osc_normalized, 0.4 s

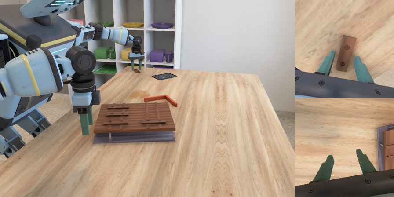R 481 -330 912, 0 0 -100, -29 96 0, 54. L 293 791 782, -1 0 -100, -83 -55 1, 46. Base. Camera 838 -954 1286, -24 90 -38, 97 25 -1

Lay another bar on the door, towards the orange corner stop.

[0.000, 0.000, 0.000, 0.000, 0.000, 0.000, 0.01, -0.001, 0.001, -0.053, 0.000, 0.000, 0.000, 0.16, 0.000, 0.000, 0.000]
